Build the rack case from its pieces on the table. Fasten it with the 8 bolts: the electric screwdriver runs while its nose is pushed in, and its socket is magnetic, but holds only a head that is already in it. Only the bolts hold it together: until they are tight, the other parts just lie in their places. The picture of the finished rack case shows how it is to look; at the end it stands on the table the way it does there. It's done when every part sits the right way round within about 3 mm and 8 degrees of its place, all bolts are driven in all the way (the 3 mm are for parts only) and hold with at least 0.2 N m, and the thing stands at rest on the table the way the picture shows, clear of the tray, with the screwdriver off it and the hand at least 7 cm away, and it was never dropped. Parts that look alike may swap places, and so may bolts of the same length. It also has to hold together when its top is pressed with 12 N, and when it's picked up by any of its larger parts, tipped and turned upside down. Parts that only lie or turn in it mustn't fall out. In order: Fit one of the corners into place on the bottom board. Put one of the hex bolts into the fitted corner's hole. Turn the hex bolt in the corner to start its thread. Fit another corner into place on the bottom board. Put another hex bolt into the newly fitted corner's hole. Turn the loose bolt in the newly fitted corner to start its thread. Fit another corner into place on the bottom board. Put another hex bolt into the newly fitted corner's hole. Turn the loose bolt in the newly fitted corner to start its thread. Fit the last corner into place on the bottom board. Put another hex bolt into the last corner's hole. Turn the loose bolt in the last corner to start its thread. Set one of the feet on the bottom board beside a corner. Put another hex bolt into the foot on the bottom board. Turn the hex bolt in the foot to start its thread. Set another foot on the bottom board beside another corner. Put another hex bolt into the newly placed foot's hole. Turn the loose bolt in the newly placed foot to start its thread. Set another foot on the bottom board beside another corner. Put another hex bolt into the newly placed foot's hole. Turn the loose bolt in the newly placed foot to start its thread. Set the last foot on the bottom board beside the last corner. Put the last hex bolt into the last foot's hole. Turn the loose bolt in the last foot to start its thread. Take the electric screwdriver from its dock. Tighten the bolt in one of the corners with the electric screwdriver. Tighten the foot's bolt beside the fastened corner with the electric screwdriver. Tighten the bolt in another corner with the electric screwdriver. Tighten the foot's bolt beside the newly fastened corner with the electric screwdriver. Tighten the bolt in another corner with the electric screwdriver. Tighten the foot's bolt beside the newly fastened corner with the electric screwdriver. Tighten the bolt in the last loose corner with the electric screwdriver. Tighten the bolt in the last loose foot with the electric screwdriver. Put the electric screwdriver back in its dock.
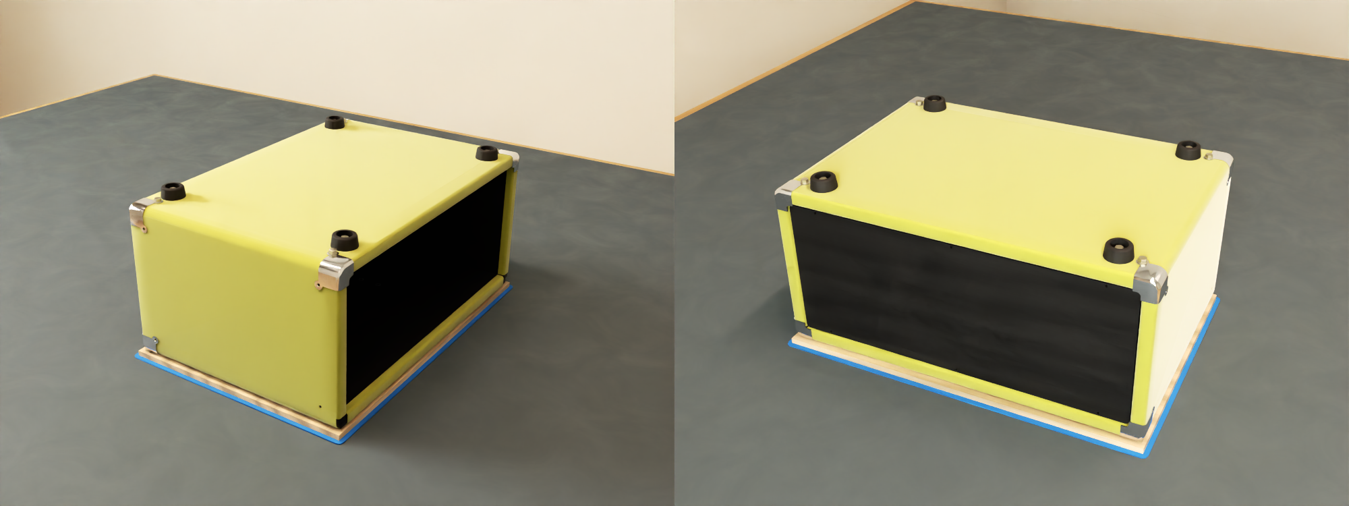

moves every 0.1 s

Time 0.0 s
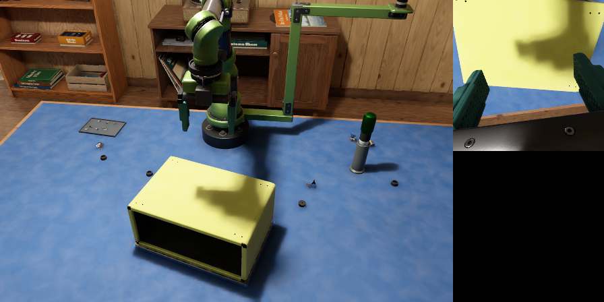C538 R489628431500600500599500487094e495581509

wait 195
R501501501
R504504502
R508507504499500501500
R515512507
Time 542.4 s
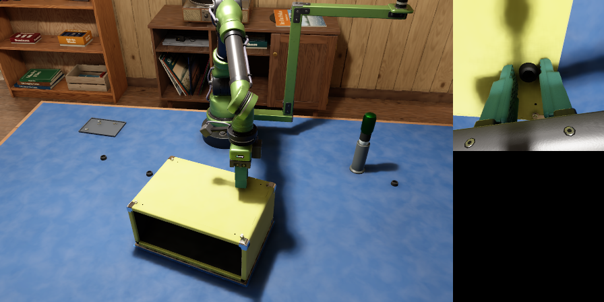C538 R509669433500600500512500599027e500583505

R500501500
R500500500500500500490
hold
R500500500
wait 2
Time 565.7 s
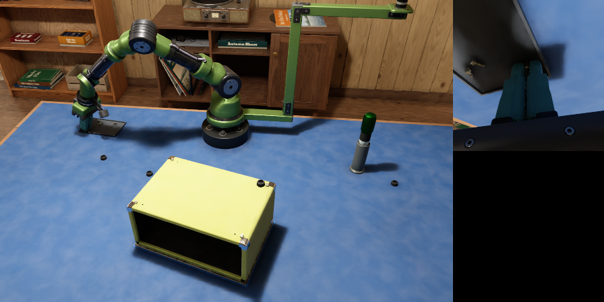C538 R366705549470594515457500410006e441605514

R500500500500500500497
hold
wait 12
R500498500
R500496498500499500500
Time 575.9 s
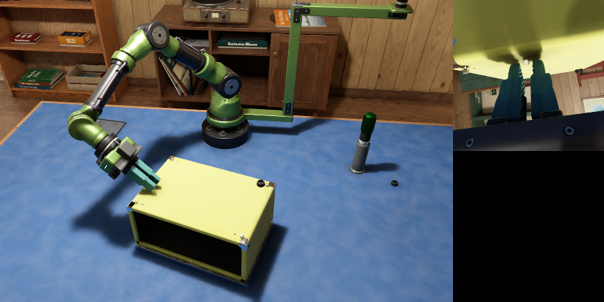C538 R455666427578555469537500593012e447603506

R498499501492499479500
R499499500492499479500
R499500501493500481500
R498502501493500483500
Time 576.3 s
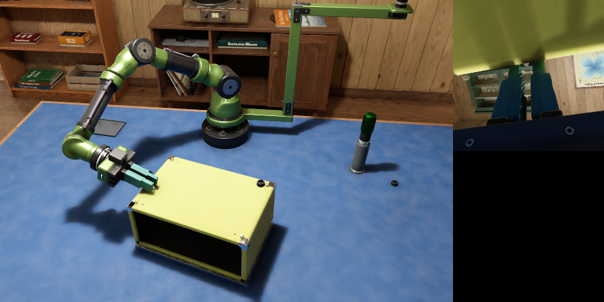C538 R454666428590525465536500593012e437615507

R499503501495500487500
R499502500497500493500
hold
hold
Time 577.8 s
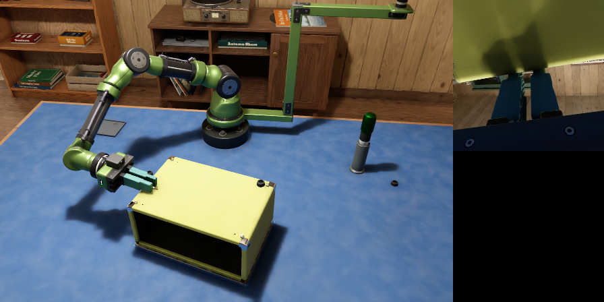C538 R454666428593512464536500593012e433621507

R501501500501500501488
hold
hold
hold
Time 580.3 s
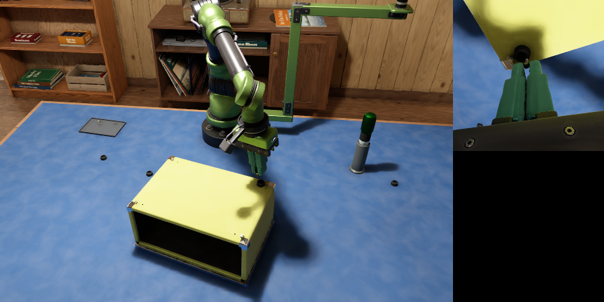C538 R521662434511599505417506555006e488585501

R506507500
R503505500500499501500
hold
hold
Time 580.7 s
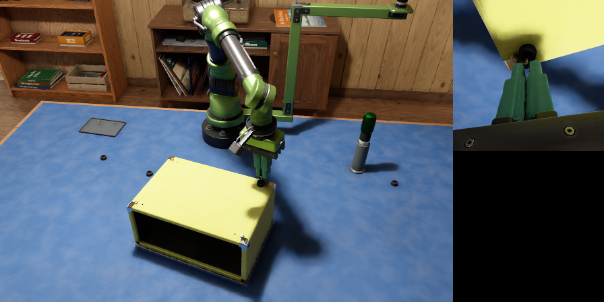C538 R522664434508600505415504552006e489585500

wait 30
R499499500
R499499499500500501500
R499500499
R500502500
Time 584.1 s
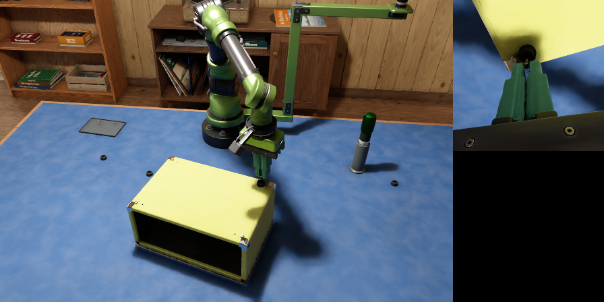C538 R522663434507600505415503552006e489585500

R500503500
R500503500
R500503500
R500503500
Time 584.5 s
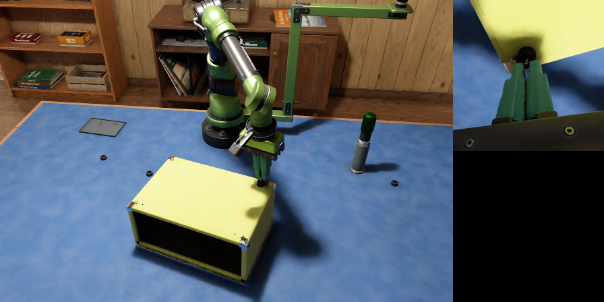C538 R522665434507600505415503552006e489586500

R500503500
R500502500
R500502500
R500503500
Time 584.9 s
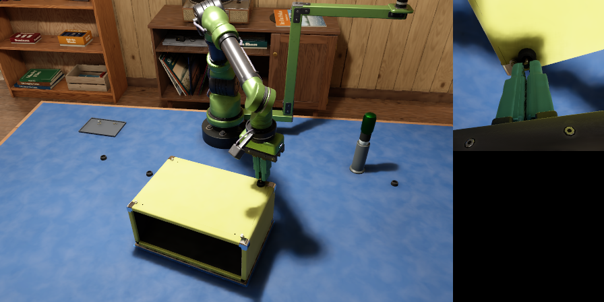C538 R522666434507600505415503552006e489586500

R500503500
R500502500
R500502500
R500503500
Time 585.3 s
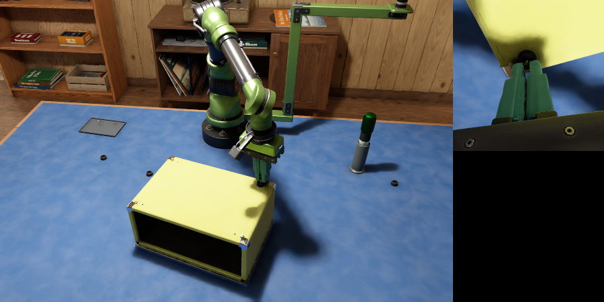C538 R522667434507600505415503552006e489586499

hold
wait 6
R499501501
hold
R500500501
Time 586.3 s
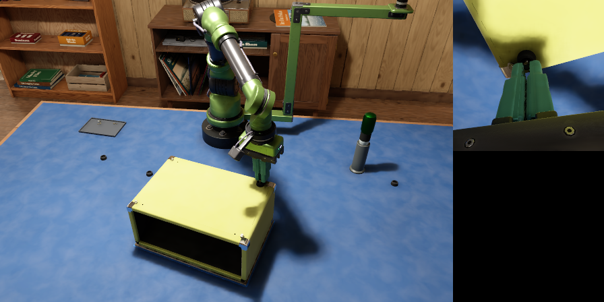C538 R522667434507600505415503552006e489586499

hold
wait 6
R500501500
R501501500
hold
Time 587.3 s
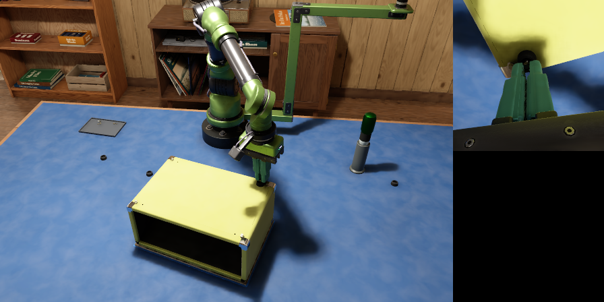C538 R522667434507600505415503552006e489586499

R500500499
hold
R500500500
hold
hold
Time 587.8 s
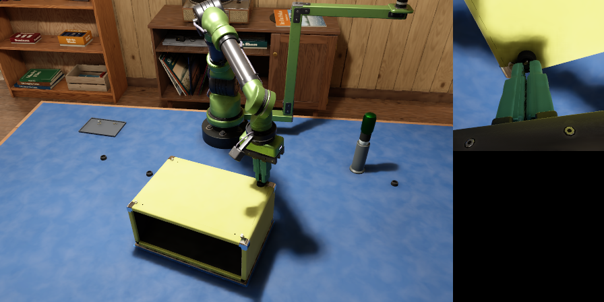C538 R522667434507600505415503552006e489586499

hold
R500500500500500500514
R500500500500500500506
hold
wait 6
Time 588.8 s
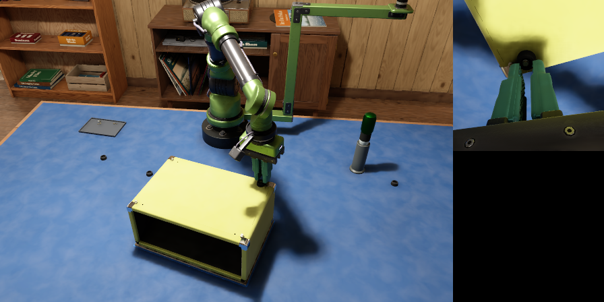C538 R522667434507600505415503552012e489586499

hold
R500499500
R500497500
R499494500
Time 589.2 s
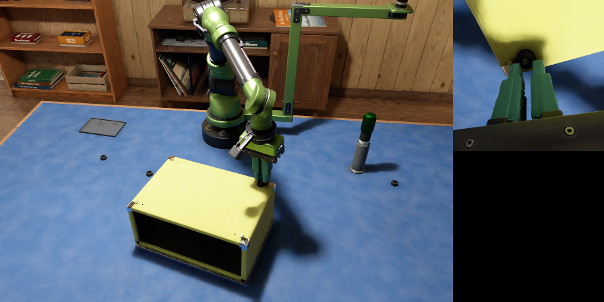C538 R522666434507600505415503552012e489586499

R499492500
R500491500500500500508
R501488501
R502488501
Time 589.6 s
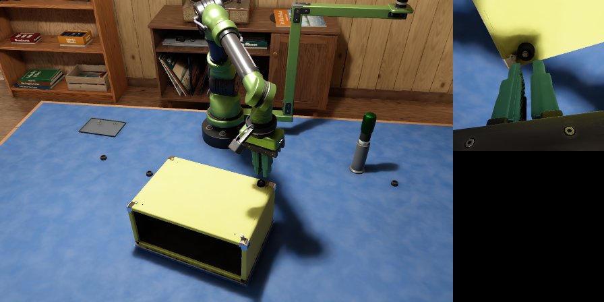C538 R522662434507600505415503552012e490585501

R502493501
R501498500
hold
hold
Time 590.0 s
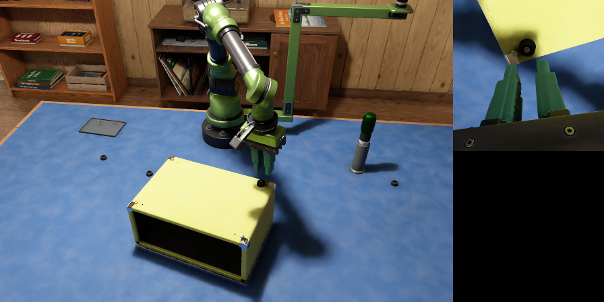C538 R523660434507600505415503552020e490585501

hold
hold
hold
hold
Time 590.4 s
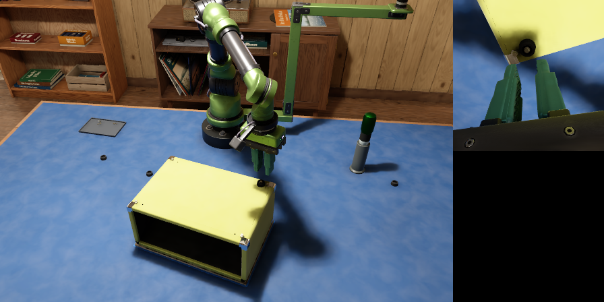C538 R522661434507600505415503552020e490585501

hold
hold
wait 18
R499501500499499501480
R498504497497495504500
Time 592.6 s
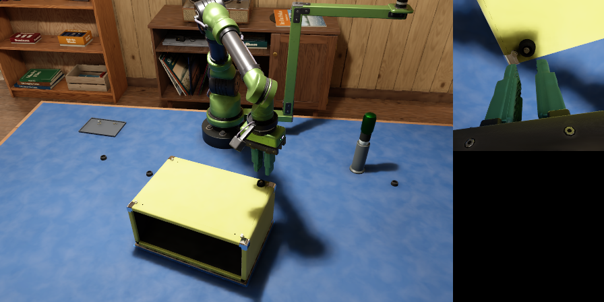C538 R522661434506600504414503552020e490585502

R497507495495491506500
R497508496496490505500
R498507496498490502500
R499507496500490500500
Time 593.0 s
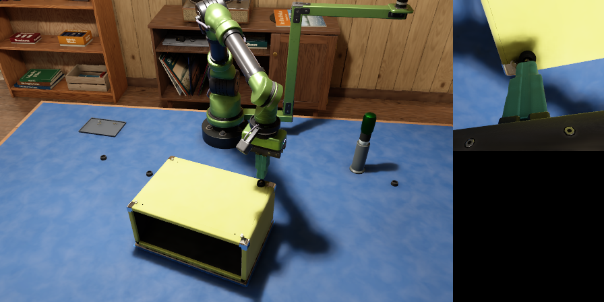C538 R521664432499600500408500539000e491585501

R499507496500491500500
R499506498500495500500
R499505499
R499504500
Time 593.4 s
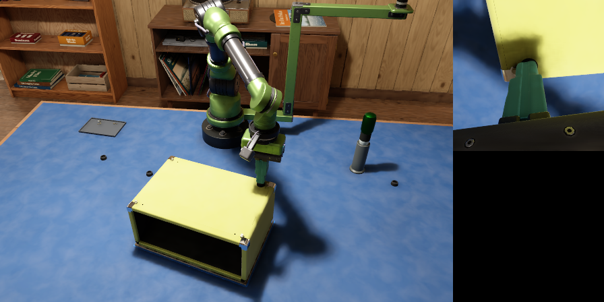C538 R521666431500600500405500531000e490586499

R499503500
R500502500
R500502500500506500500
R500502500500525500500
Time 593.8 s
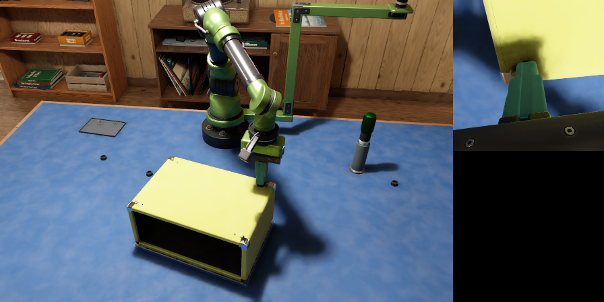C538 R521667431500600500406500534000e490586499

R500502501500543500500
R501502501500550500500
R501502501500551500500
R501502501501552500500
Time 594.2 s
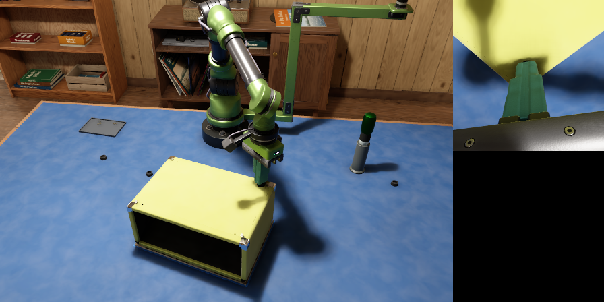C538 R521667431499600500449500586000e493585500

R501502501501552500500
R501502500500552500500
R501502500500552500500
R501502500500551500500
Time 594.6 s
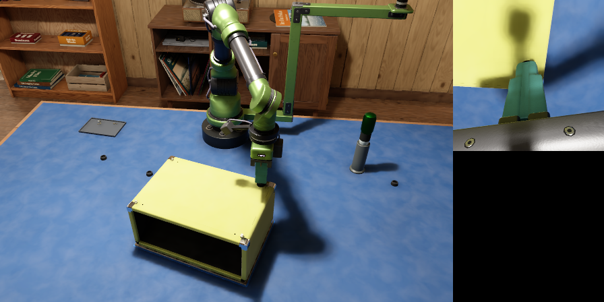C538 R521667431499600500524500597000e496585501

R501502500500551499500
R500502500500551499500
R500502501501552500500
R500502501501552500500
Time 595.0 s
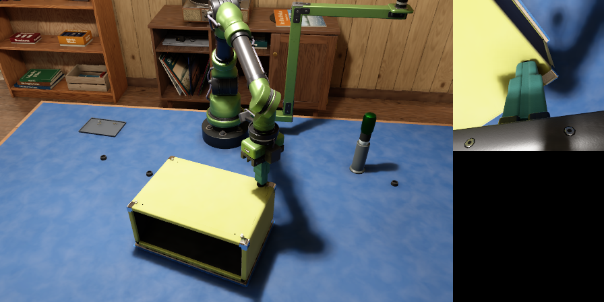C538 R521667431500600500585500553000e499584502

R500502500500552500500
R500502500500551500500
R500502500501551500500
R500502500501552500500
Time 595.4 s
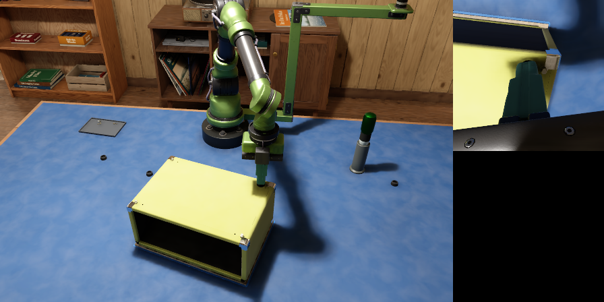C538 R521667431500600500598500480000e502584503

R500502500500552500500
R500502500500552500500
R499502500500552500500
R500502500500551500500
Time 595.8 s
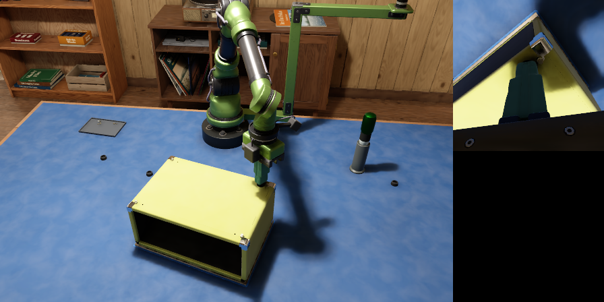C538 R521667431500600500556500417000e505584503

R500502500501551500500
R500502500501552500500
R500502500500552500500
R500502500500552500500
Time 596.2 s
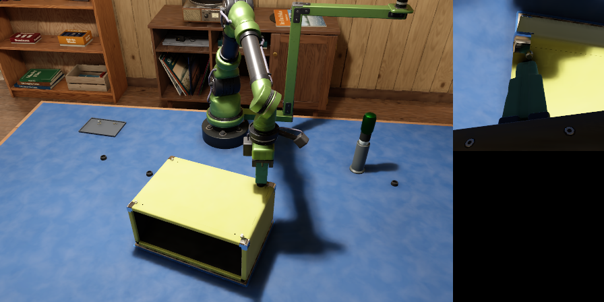C538 R520667431500600500493500400000e507584504

R500501500500552500500
R500501501500551500500
R500502501501551500500
R500502500501551500500
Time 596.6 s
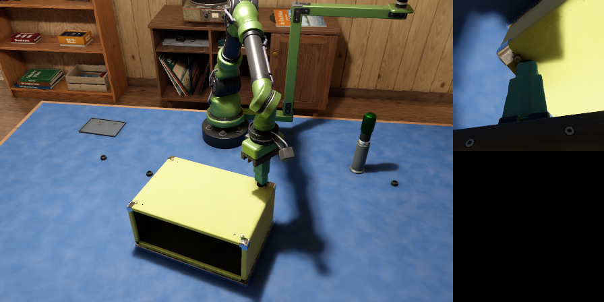C538 R521667432500600500419500441000e510584504

R500502500500545500500
R500501501500526500500
hold
R500502500
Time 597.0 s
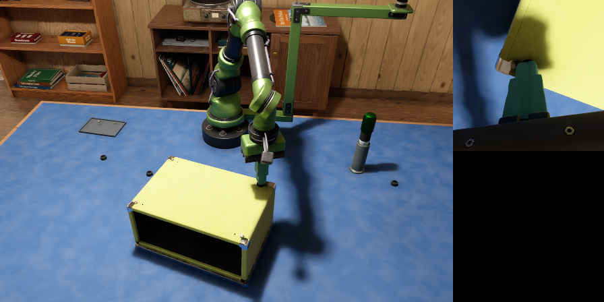C538 R521667432500600500402500479000e512584505

hold
hold
hold
hold
R500500500500500500500
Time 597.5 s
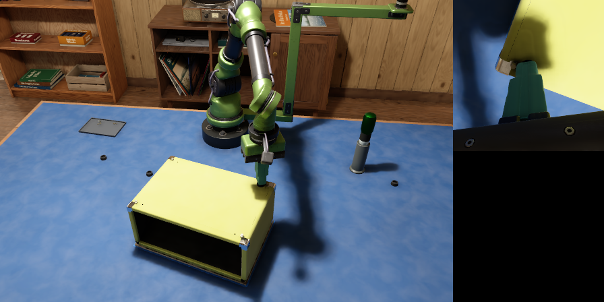C538 R521667432500600500402500479000e512584504

R500497500500499500500
R500496500500484500500
R500498499500464500500
R500499499500452500500
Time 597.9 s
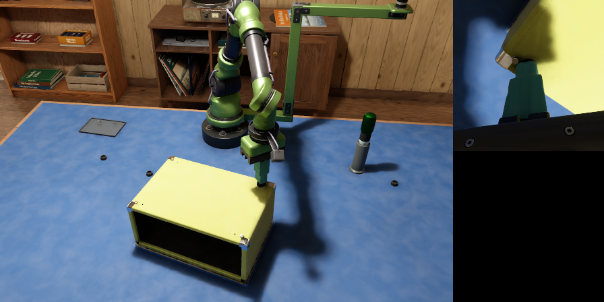C538 R520667431500600500415500447000e511584504

R500500500500449500500
R500500500499449500500
R500500500499449500500
R500500500500449500500
